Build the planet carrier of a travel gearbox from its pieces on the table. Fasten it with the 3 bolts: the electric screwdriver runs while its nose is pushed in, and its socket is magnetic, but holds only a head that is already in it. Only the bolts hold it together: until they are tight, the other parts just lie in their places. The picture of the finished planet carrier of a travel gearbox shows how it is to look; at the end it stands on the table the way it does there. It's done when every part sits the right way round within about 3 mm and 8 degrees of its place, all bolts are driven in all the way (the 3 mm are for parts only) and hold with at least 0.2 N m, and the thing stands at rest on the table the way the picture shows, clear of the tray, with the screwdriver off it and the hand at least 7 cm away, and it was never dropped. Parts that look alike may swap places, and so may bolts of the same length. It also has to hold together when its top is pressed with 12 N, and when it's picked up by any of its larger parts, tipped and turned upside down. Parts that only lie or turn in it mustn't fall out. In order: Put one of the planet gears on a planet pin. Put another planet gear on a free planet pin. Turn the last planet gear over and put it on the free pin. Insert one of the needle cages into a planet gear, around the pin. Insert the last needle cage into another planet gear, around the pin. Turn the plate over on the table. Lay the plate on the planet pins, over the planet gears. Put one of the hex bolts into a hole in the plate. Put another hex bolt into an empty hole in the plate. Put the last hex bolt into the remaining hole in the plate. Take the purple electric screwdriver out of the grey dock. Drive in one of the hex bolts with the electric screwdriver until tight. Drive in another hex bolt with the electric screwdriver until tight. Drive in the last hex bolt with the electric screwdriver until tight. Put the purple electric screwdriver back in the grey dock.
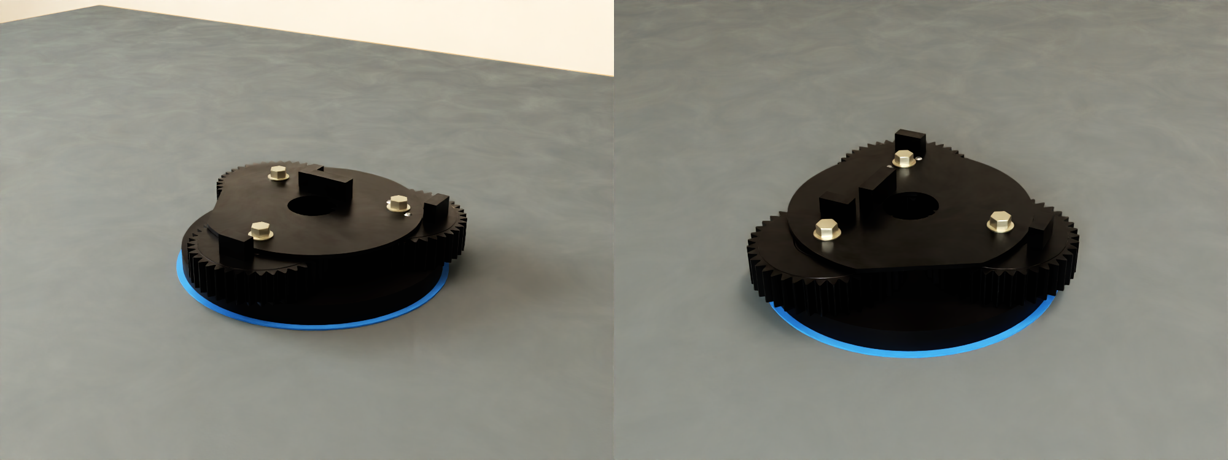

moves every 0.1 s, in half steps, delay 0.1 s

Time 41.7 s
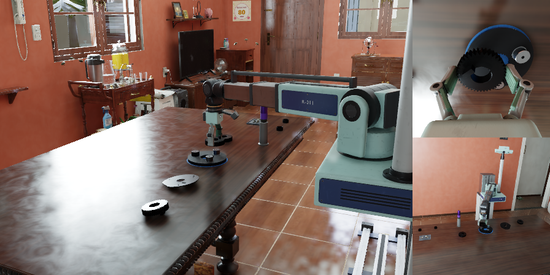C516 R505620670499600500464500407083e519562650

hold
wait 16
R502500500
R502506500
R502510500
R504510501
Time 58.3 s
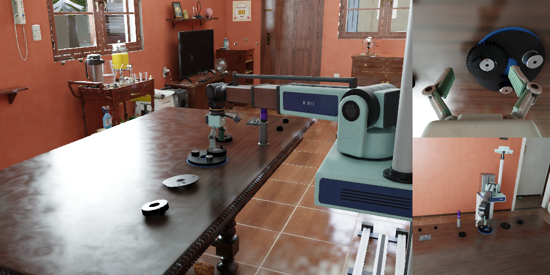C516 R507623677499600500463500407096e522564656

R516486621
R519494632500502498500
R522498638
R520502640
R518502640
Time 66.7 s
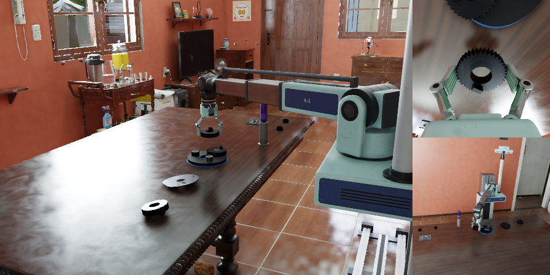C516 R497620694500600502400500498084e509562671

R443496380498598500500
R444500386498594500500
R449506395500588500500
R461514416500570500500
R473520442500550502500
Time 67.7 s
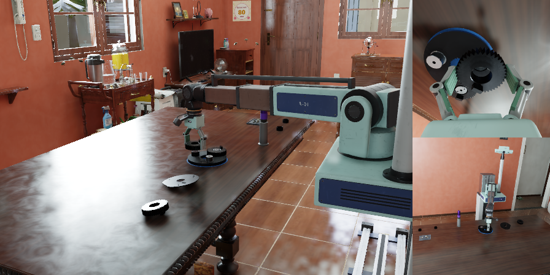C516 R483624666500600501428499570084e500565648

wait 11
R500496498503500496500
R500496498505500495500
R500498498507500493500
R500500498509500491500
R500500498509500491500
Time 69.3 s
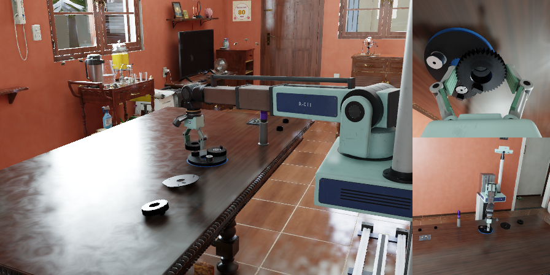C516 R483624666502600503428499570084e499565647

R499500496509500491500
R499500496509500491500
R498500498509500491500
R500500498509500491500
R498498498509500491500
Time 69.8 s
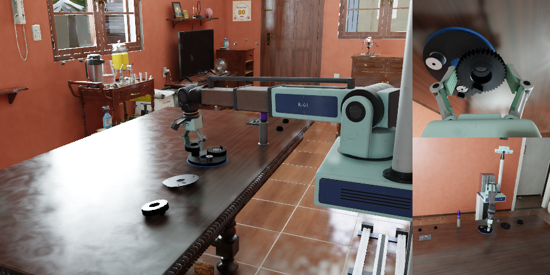C516 R483625666508599510428499570084e496566644

R498498498509500491500
R499500496509500491500
R498500498509500491500
R498502498509500491500
R498500498509500491500
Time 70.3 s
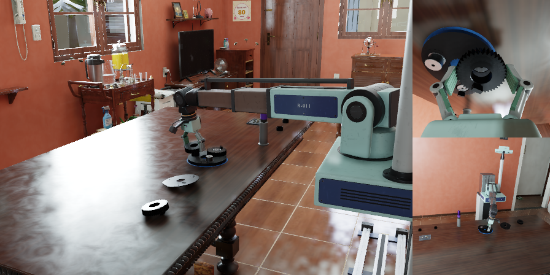C516 R483626665514598516428499570084e493568640

R498500498509500491500
R498502498
R500506500
R500508500
R502508500
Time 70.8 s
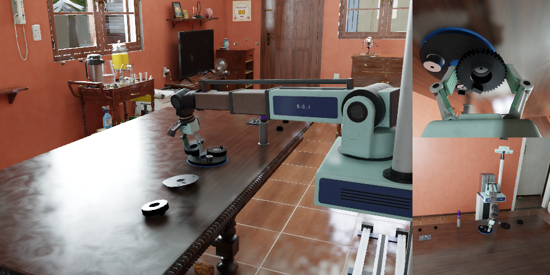C516 R482627665518596520428499570084e491570638

R504504503
R505500505
R505496507493500507500
R505496507486500514500
R505496505479500521500
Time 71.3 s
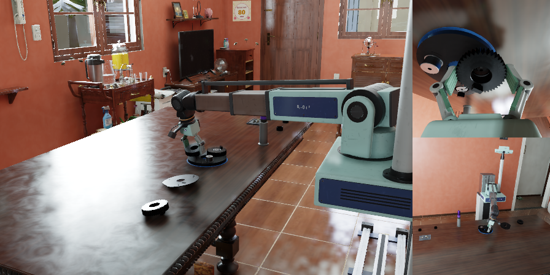C516 R483628666515597517428499570084e492570640

R505498505477500523500
R503498504479500521500
R504500503484500518500
R502502502488500513500
R502506500493500509500
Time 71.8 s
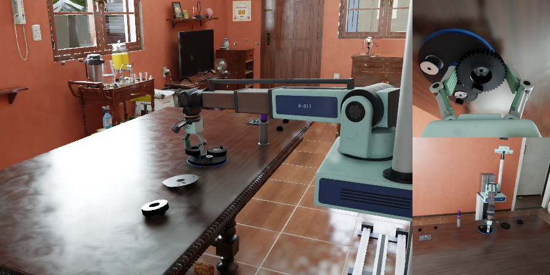C516 R483629666503600504428499570084e499569647

R502510500496500503500
R500512500
R500514500
R500512500
R500512500
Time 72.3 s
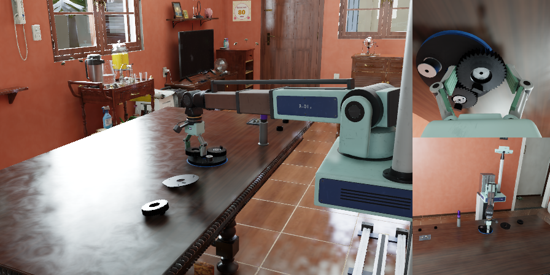C516 R483631666501600502428499570084e500572648

R502510500
R502506500
hold
hold
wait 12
R502506500500500502514
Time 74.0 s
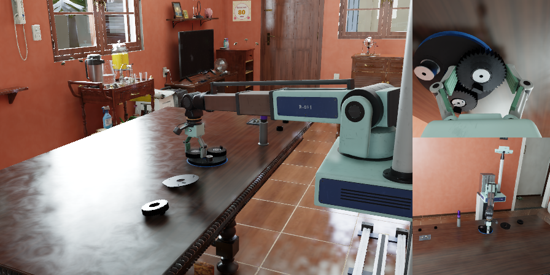C516 R483633666501600501428499570084e500573648

hold
hold
hold
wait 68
R500492500
R500474500
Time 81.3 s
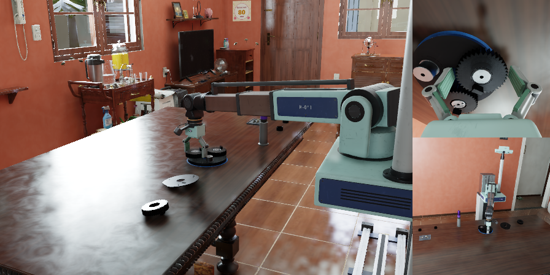C516 R484633666500600501428499570096e500573648

R499456492500498500500
R495444477500496500500
R490444452498490500500
R484452425498482502500
R476462402498476502500
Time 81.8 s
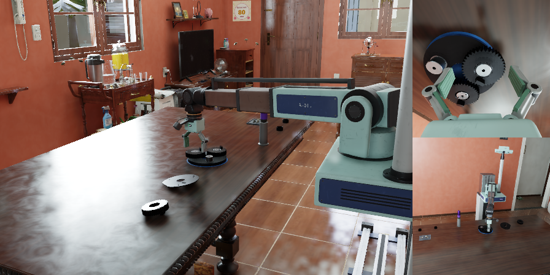C516 R483625662500600501427499568096e500565644

R473474384497472504500
R472484375496470503500
R473492367496468503500
R473494365494466503500
R475494366494466501500
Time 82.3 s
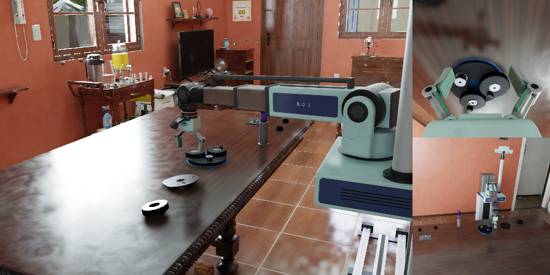C516 R477621638498600499414499551096e498562624

R475492366494466501500
R475492364496466501500
R476492362496466503500
R474494361494466503500
R472496361494466501500
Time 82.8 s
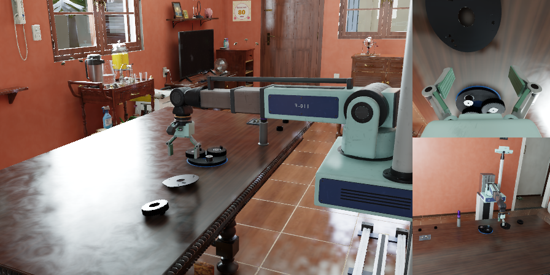C516 R473620614498600496405499533096e495561602

R470498361494466501500
R468498359494466501500
R470498357494466501500
R472498357494466501500
R472496357494466501500
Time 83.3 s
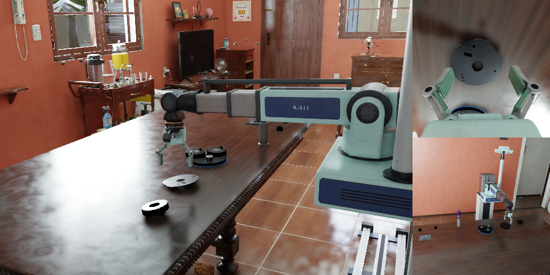C516 R467619588498600492401499511096e490561581

R472496357494466501500
R466494356494466499500
R464494358494466499500
R463494364494468499500
R466498375492468499500
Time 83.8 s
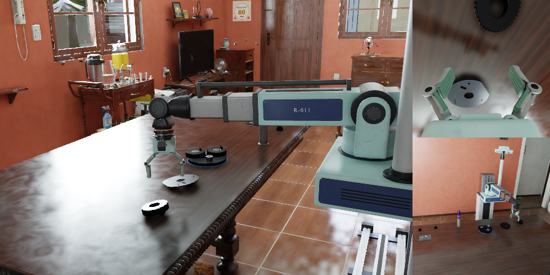C516 R461618561501599488401500488096e484560560

R473508384494470499500
R480518403494474499500
R491526428496482499500
R498526457
R501520478
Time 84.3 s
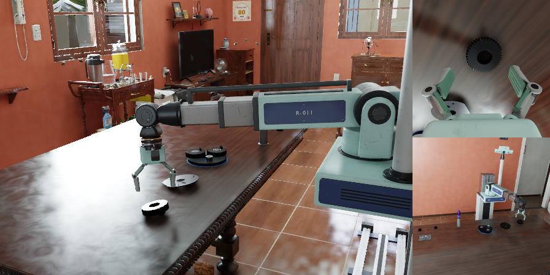C516 R457620541504599486404500471096e479563546

hold
hold
hold
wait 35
R500500500500494500500
R500500500500482500500
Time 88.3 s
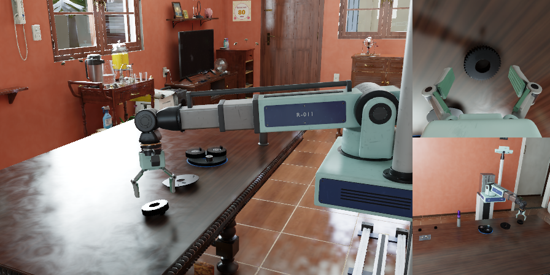C516 R457622539504599485405499470096e479564545

R500500500502462500500
R500498500502440502500
R500496500504420503500
R500496502504408503500
R500494502504400503500
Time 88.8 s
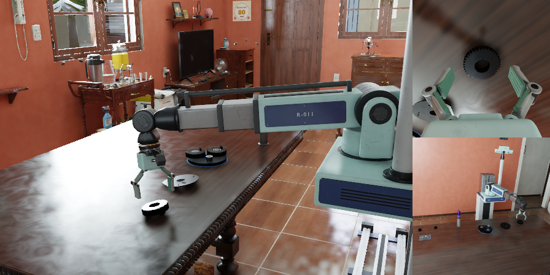C516 R457622540508599488419499442096e477564543

R498496502504398503500
R500496502502396502500
R500496500501396504500
R500496500501394504500
R500496502501394504500
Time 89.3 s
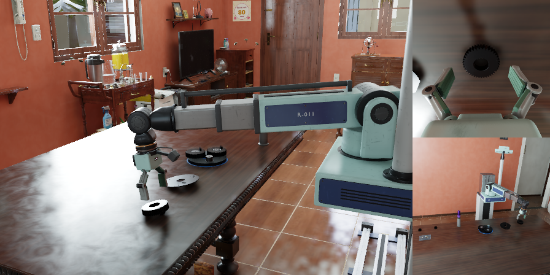C516 R457621540511599497479500402096e475563539

R500496502501396504500
R498496502499396504500
R498494502499396504500
R498494502497394504500
R498494502497394504500
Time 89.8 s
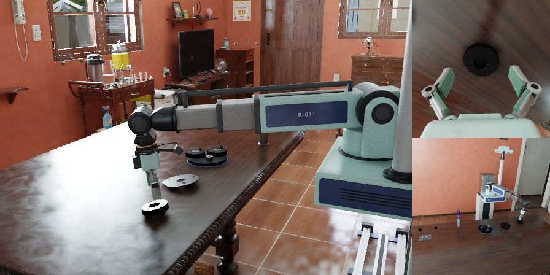C516 R456620540509600504540500408096e477562536

R500494502497396504500
R500496500497396504500
R498496502496396503500
R498496502496396501500
R498496502496396501500
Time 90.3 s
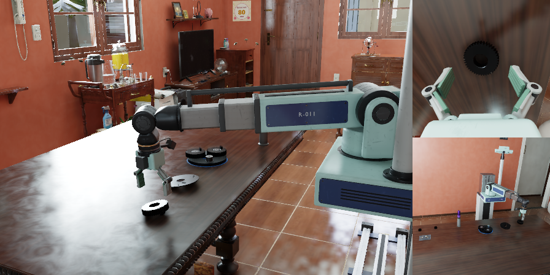C516 R456619540503600506592499461096e480561535

R498496502496394501500
R498494500496394501500
R498494500496394499500
R498494500496396499500
R498496500496396497500
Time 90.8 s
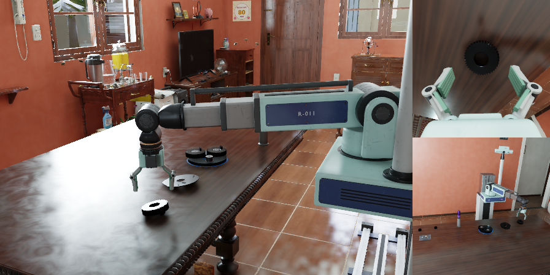C516 R455618540500600504597499522096e482560537

R498498500496396497500
R500500500496398497500
R500506500496404497500
R502516500496416497500
R500528498498436498500
